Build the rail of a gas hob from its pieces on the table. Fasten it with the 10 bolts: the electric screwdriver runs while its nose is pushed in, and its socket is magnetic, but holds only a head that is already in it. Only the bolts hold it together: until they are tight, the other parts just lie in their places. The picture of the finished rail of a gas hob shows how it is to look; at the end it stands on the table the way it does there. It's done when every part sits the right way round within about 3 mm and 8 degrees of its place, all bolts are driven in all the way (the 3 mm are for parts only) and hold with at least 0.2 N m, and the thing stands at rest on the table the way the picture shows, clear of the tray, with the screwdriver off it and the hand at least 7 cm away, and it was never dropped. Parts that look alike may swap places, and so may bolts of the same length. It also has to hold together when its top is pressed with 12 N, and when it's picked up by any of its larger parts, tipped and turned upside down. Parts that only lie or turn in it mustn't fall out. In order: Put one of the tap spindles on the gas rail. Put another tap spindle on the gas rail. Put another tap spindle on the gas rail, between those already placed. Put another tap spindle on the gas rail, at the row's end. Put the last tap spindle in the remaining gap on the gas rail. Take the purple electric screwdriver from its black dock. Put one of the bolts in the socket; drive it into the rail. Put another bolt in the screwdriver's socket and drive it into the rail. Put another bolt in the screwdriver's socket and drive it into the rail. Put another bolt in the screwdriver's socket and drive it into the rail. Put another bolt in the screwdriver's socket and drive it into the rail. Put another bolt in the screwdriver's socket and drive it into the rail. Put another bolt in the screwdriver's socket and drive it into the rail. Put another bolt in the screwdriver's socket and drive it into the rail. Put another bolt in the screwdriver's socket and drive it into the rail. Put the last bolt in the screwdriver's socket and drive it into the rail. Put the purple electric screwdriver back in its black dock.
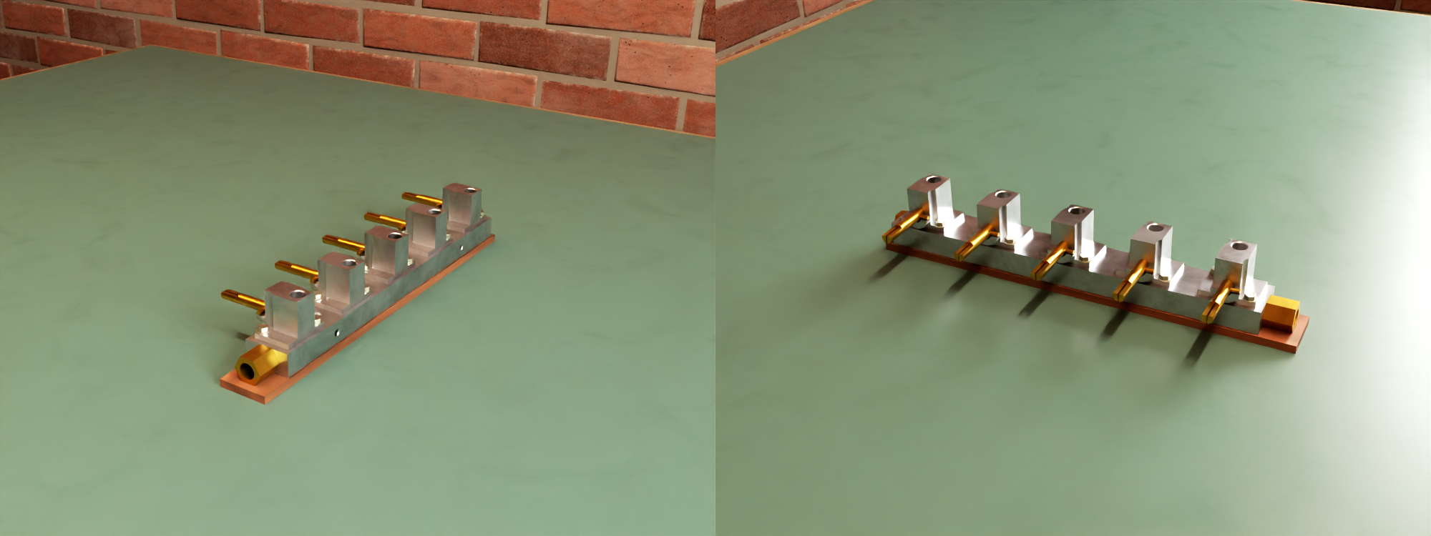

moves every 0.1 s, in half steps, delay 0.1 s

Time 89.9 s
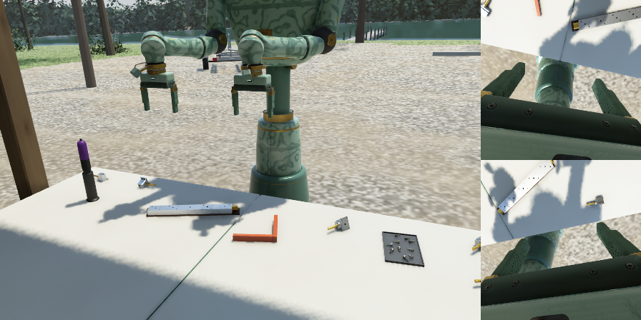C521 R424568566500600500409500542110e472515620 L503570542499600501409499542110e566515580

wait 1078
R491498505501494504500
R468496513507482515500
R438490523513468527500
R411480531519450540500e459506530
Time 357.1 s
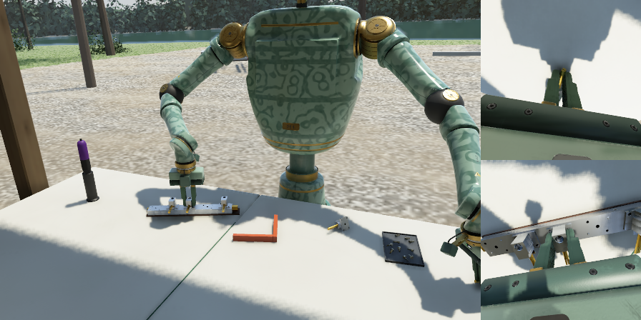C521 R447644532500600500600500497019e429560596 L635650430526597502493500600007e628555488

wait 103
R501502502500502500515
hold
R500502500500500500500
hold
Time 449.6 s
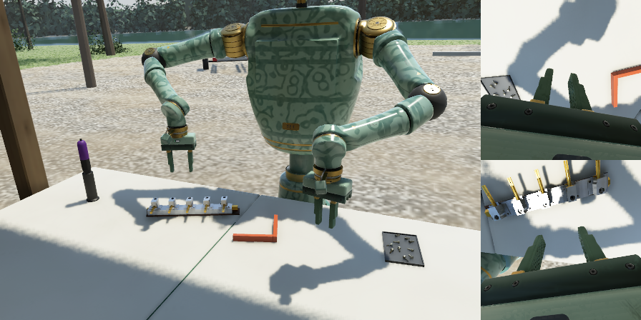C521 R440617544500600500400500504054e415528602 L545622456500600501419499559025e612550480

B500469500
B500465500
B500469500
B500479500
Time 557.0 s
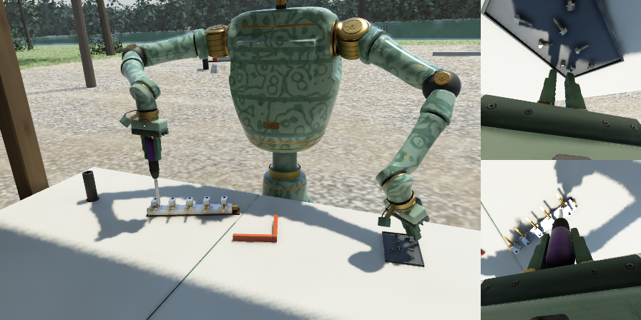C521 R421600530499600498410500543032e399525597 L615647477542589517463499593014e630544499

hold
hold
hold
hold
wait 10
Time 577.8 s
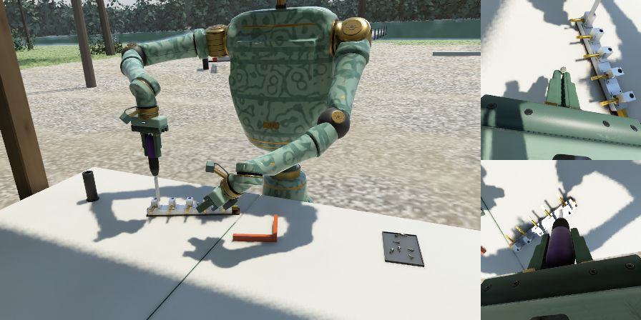C521 R422595530499600498409500542032e399524597 L460628496430563533543500590002e561569506

R551436456499488498500e506472449
R563436443499486498500
R568440438497486499500
R570444437497486499500
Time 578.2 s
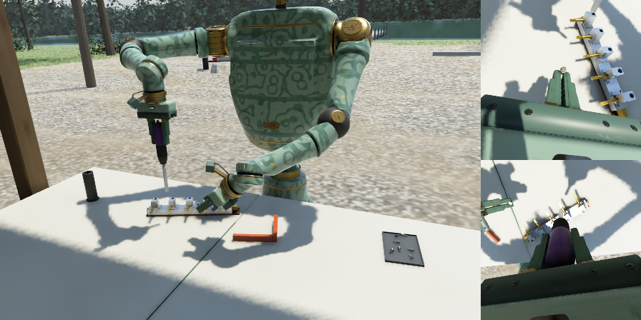C521 R433583520501600498406501533032e400518587 L460628496430563533543500590002e561569506

R569448435497486497500
R572458432497486497500
R574468431497486499500
R565490441499486498500
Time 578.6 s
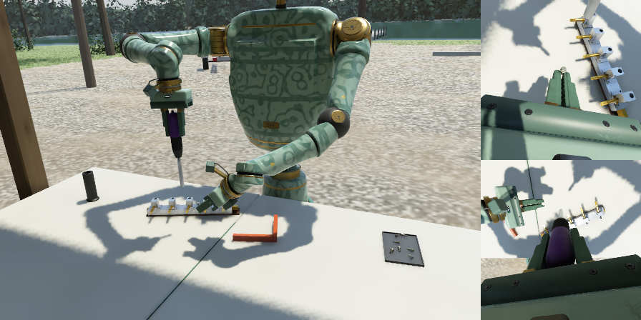C521 R448573505503600497403503523032e407514570 L460628496430563533543500590002e561569506

R553516455497488499500
R532530475497492499500
R512528492
R500520500
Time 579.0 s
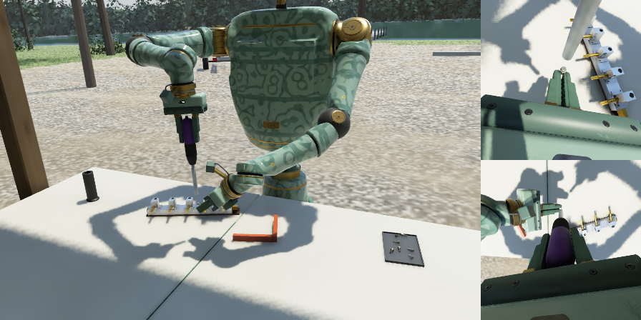C521 R458576496504600497401504515032e415515558 L460628496430563533543500590002e561569506

R499512503
R501504502
R501500502
hold
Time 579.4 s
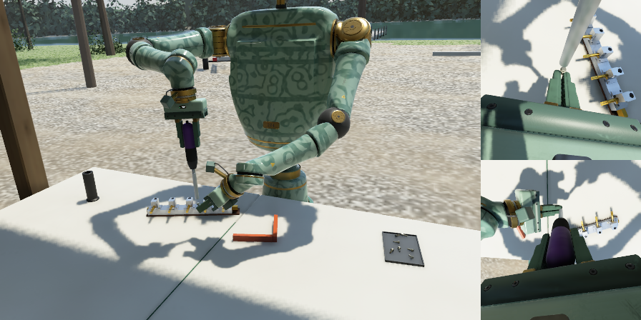C521 R458579496504600496401504515032e415518558 L460628496430563533543500590002e561569506

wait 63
R501498502
R501504504
R502508506
R502510506
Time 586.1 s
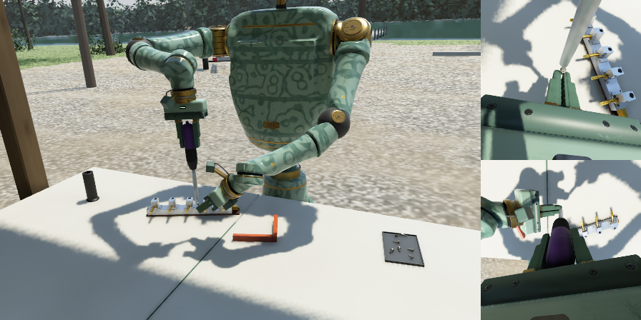C521 R457580497504600496401504515032e415518558 L460628496430563533543500590002e561569506

R501510504
R503508501 L501496502
R502504499
R500502500 L502498499
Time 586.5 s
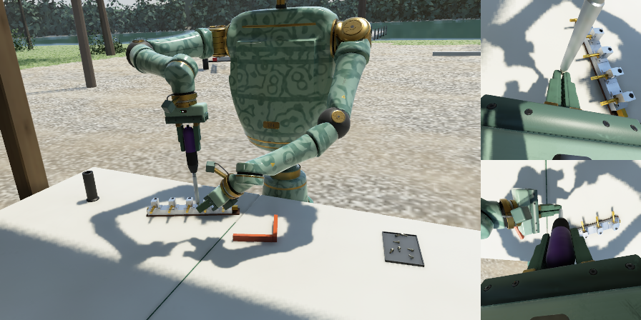C521 R458583497504600496401504515032e415520558 L460628496430563533543500590002e561569506

hold
R501500502
R501498502500498500500
R501498502498492501500
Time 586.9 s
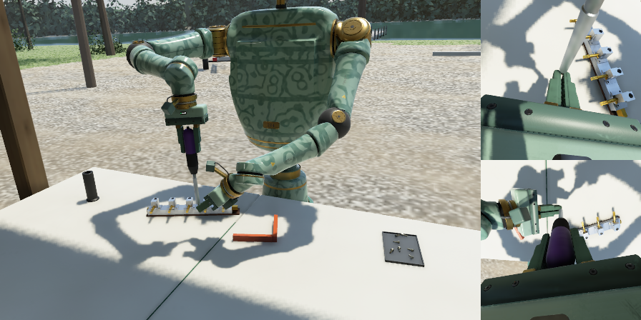C521 R458583497504600496401505515032e415520558 L460628496430563533543500590002e561569506

R498498501500488500500
R500498500500498500500
R502498499501512502500
R502496499501518502500
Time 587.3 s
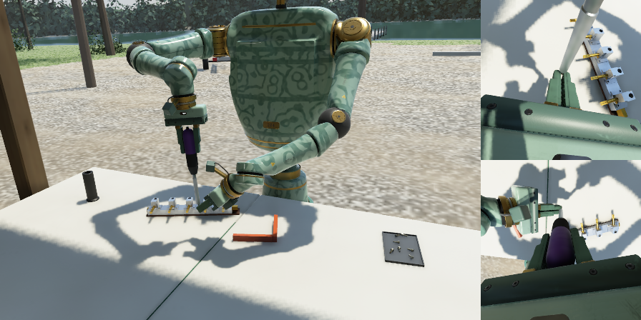C521 R457584497505600496401505511032e415521559 L461628496430564533543500590002e561569506

R503498501500516500500
R501500502498502501500
R499500503498490501500
R498500501498490501500
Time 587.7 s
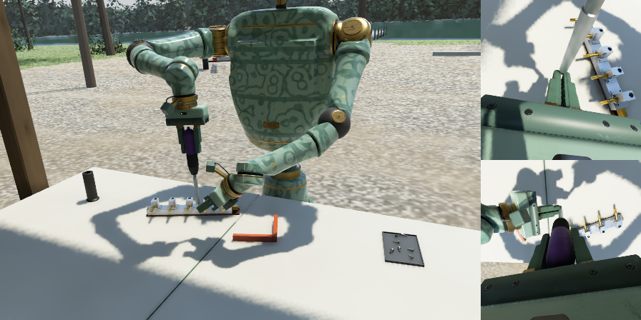C521 R458584497504600496402504520032e415520558 L461628496430564533543500590002e561569506

hold
hold
hold
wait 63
L501498502500500500514
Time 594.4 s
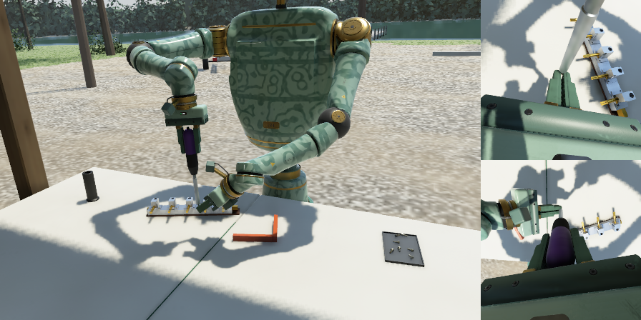C521 R458584497504600496401505515032e415520558 L461628496430564533543500590002e561569506

L501498502500500500508
hold
R503496501500500500500
hold
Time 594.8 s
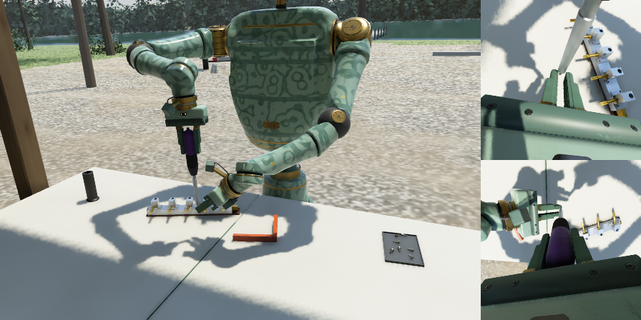C521 R457584497504600496401504515032e415521558 L460628496430564533543500590010e561569506

R501490502 L509492497
R500484500 L522484491
R500478500 L554476486503498491500e558486464
R499476504 L585474484506496479504
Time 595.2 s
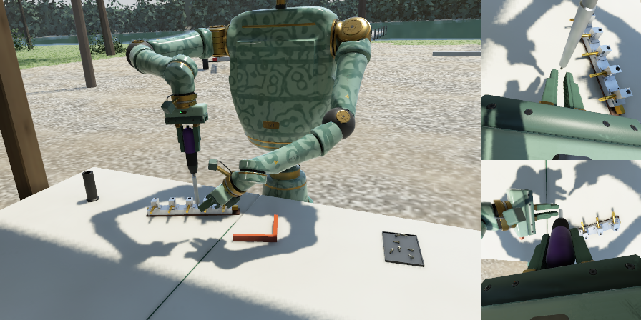C521 R457582497504600496401504515032e415520558 L464626495431564533543499590010e564569505

R490478516500504500500 L605478486508494472500
R476482529500506500500 L612484488508494468500
R457488550503510501500 L613490492510492467500
R444492565503512501500 L611494493508492468500
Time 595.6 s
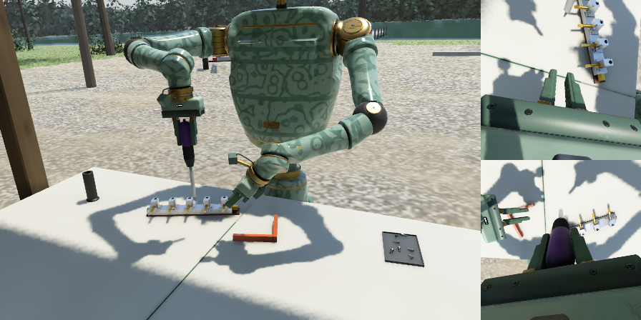C521 R454578502504600496402504519032e412517562 L486622491444576533536486592014e582563495

R439498571503514501500 L611496493506492468500
R439502571503514501500 L613498492506490468500
R439508571503514503500 L613500492506490468500e561458486
R440512573503514503500 L613500492506488466500
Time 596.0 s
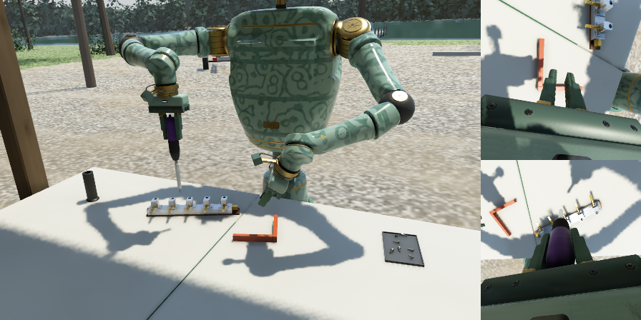C521 R441579516502600497404503529032e403516577 L510621490460585533524475594014e598555491

R442520572501514502500 L615502491504488467500
R447530568501514502500 L616506493502488468500
R459548556503514501500 L616508493502486468500
R475562540503512503500 L615512491502486468500
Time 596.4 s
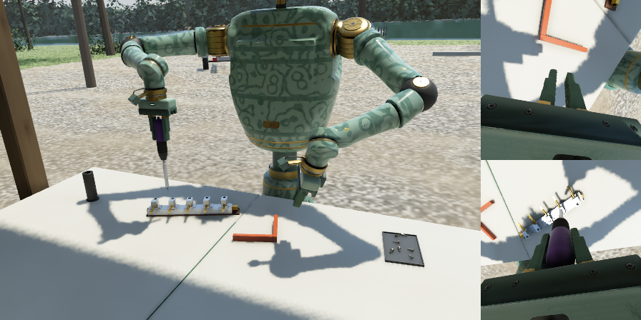C521 R428585531500600497408501539032e399517596 L534622488478592532508469595014e611547490

R491558524 L616514489500486468500
R503544509500502500500 L617514491498486469500
R507530502 L616516493498486469500
R505522503 L615518491496486470500
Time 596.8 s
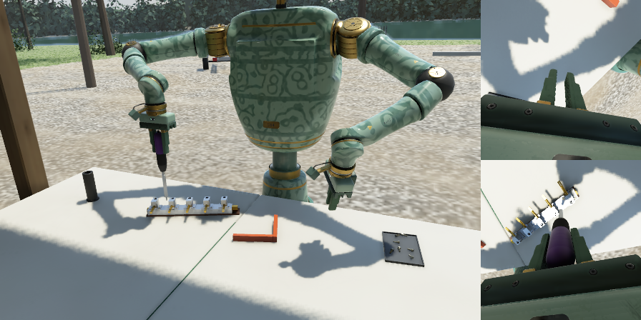C521 R427597536499600498410500543032e398522600 L559625486495595530490470595014e622542493

R503512501 L613520492494486468500
R503506501 L611522493494486468500
L611526493494488468500
L611530491492488469500
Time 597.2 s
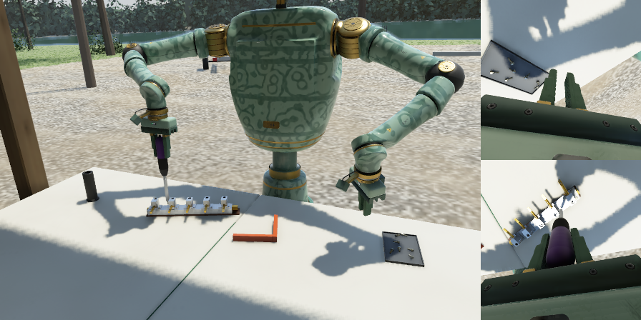C521 R427600536500600498410500543032e399524599 L583630484514595527474477594014e630538497

R500498500 L606534490490488470500
L602540490488488470500
L588544492489490474500
L570544494491492478500
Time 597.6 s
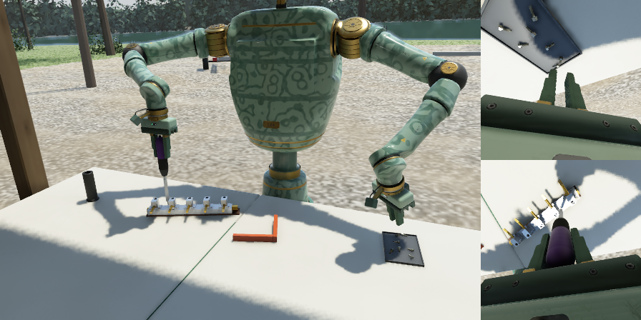C521 R427600536500600498410500543032e399524599 L606638482533592522462491592014e634539500

L542538494492494484500
L518530498495498491500
L504518501497500497500
L501510502
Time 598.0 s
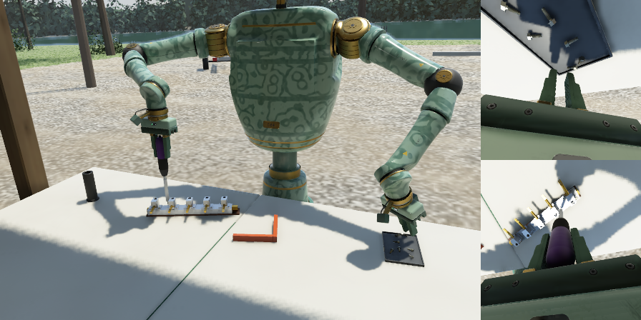C521 R427600536500600498410500543032e399524599 L614646481541589520458499591014e632543500

L500504500
L500500500500500500500
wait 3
L500500500
hold
hold
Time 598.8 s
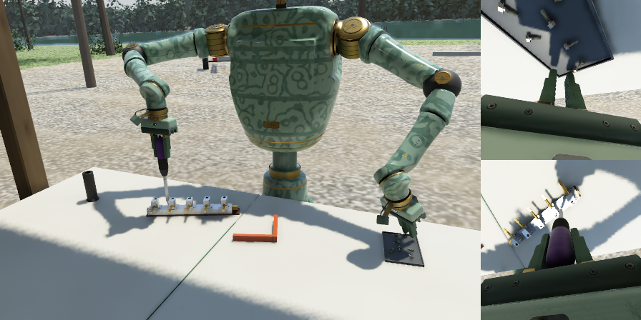C521 R427600536500600498410500543032e399524599 L614647481541589520458499591014e631544500

hold
hold
hold
hold
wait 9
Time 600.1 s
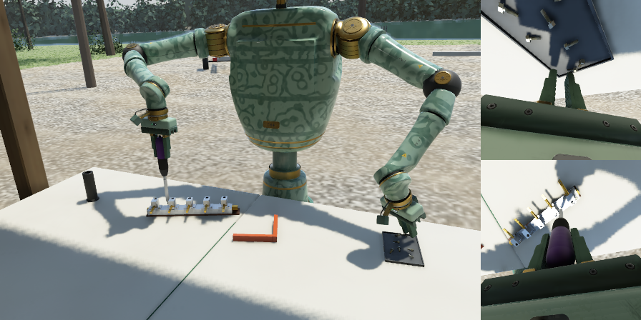C521 R427600536499600498410500543032e399524599 L614647481541589520458499591014e631544500

hold
hold
hold
hold
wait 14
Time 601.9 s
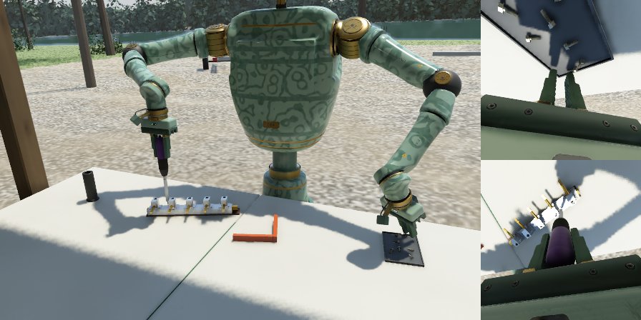C521 R427600536500600498410500543032e399524599 L614647481541589520458499591014e631544500

hold
hold
hold
hold
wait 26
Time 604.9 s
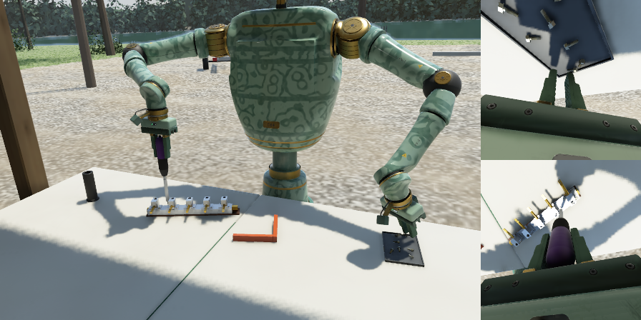C521 R427600536499600498410500543032e399524599 L614647481541589520458499591014e631544500

hold
hold
hold
hold
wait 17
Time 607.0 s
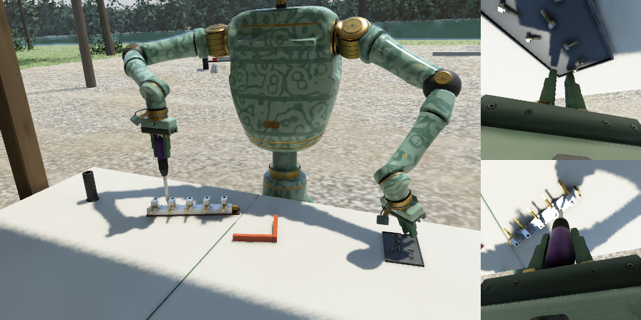C521 R427600536500600498410500543032e399524599 L614647481541589520458499591014e631544500

hold
hold
hold
hold
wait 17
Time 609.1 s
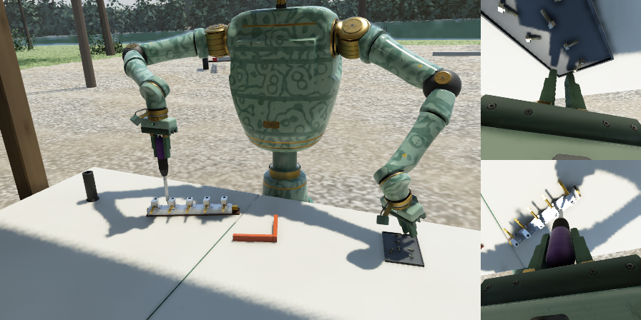C521 R427600536500600498410500543032e399524599 L614647481541589520458499591014e631544500

hold
hold
hold
hold
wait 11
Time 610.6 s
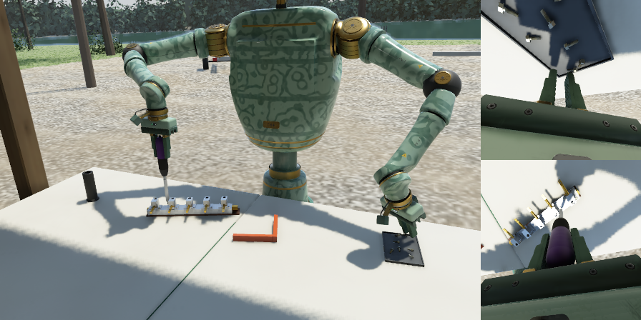C521 R427600536500600498410500543032e399524599 L614647481541589520458499591014e631544500

hold
hold
hold
hold
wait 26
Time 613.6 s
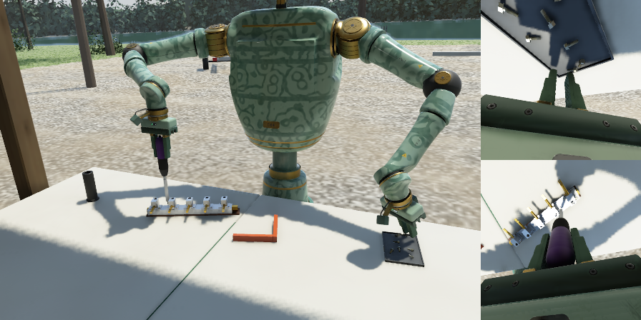C521 R427600536499600498410500543032e399524599 L614647481541589520458499591014e631544500

hold
hold
hold
hold
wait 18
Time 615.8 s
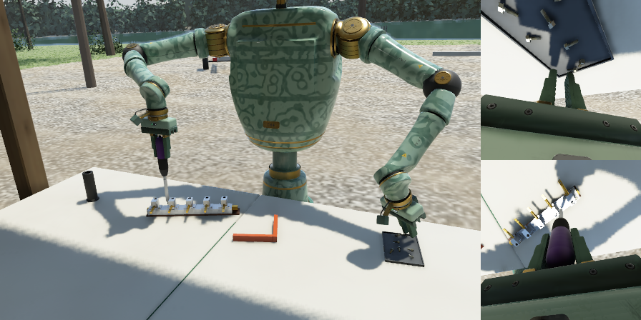C521 R427600536499600498410500543032e399524599 L614647481541589520458499591014e631544500

hold
hold
hold
hold
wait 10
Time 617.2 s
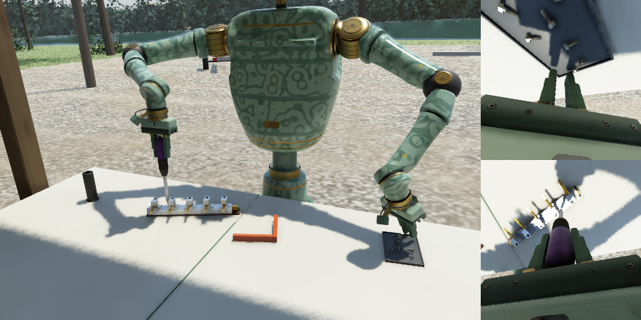C521 R427600536499600498410500543032e399524599 L614647481541589520458499591014e631544500

hold
hold
hold
hold
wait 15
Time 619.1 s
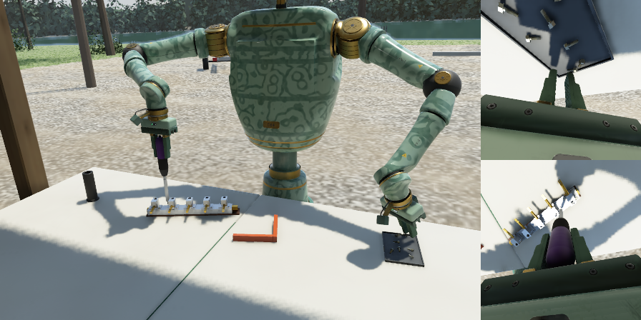C521 R427600536499600498410500543032e399524599 L614647481541589520458499591014e631544500

hold
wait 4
R503498501 L501496502500498500500
R503500503 L499486503501496497500
R505502503 L495480504504490494500e492490488
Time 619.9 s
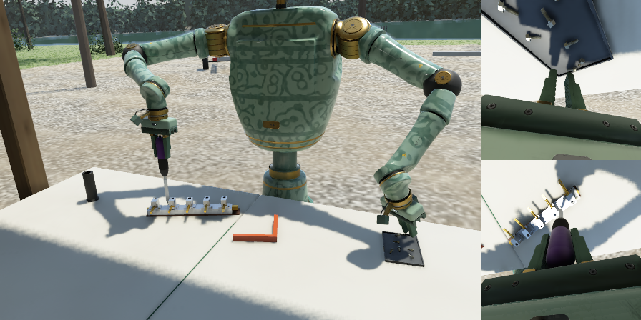C521 R427600536499600498410500543032e399524599 L614646481541589520457499590014e631544500

R502502499 L486482509510482491500
R502502499 L476488510510474486500
R503500501 L473494513510472484500
R503500503 L475500513510474484500
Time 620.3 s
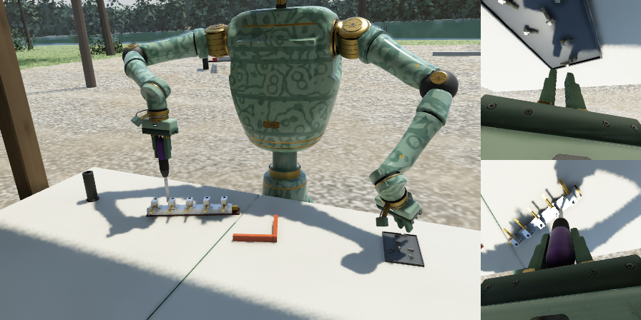C521 R428601536499600498410500543032e399524599 L610643483544584532444498583014e627544497

R500500506 L480506511510478486500
R497500505 L485508507509482489500
R497502499 L493510504504490492500
L499512503501496496500
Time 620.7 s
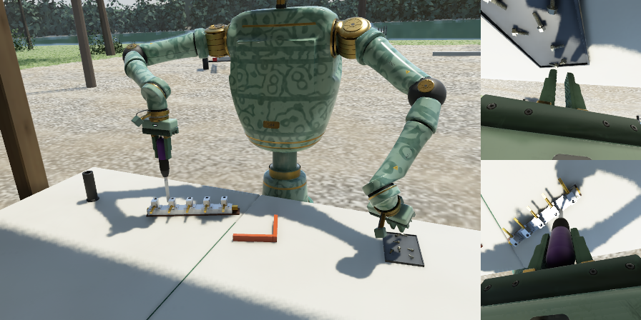C521 R428601536500600498410501543032e399524599 L606645485546577544432499573014e619548494

R502498499 L501510502
L501506502
R503498501
hold
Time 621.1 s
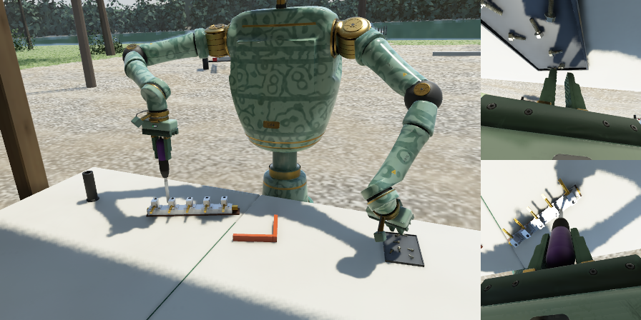C521 R428602536499600498410500543032e399525599 L606646485547576545431500572014e616550494

hold
hold
R501496502
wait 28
R500500500 L502500499
R500510500 L502504499
R500514500 L502508499502498499500
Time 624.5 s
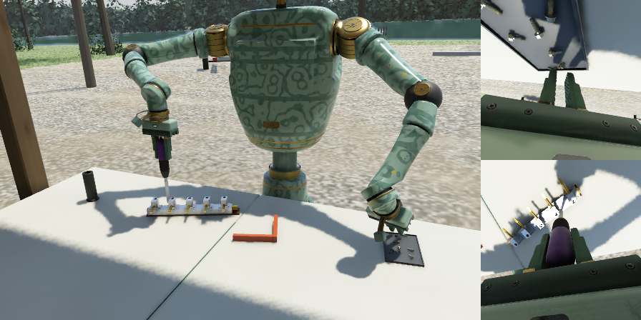C521 R428602536499600498410500543032e399525599 L606646485547576544431500573014e616550494

R500510500 L500510500
R501508502 L500508500
L500508500
R501506502 L500506500
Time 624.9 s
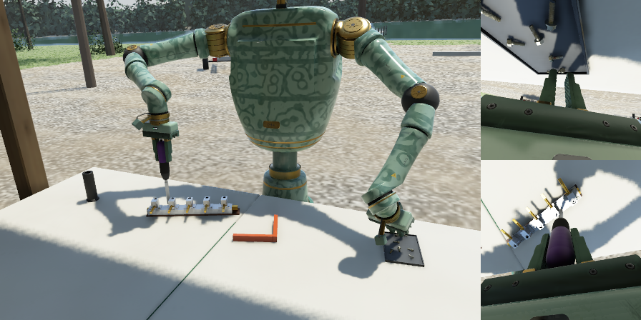C521 R428604536499600499410500543032e399525598 L606648485547576546431499572014e615552494

R500508500 L498504501
L498502501
hold
L500500500500500500485
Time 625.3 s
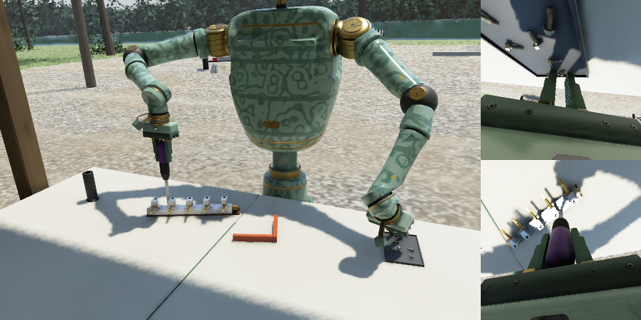C521 R428604536499600499410500543032e399526598 L606650485547576545431500572014e614553495

hold
hold
hold
hold
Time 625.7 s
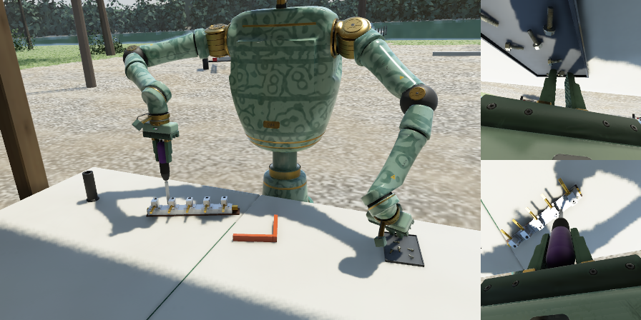C521 R428604536499600499410500543032e399526598 L606650485547576545431500572014e614553495

hold
hold
hold
R499506503
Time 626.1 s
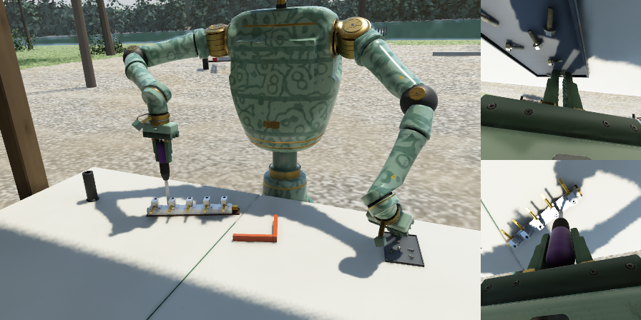C521 R428604536499600499410500543032e399526598 L606650485547576545431500572008e614553494

hold
R501506502
L498498494
L494498489
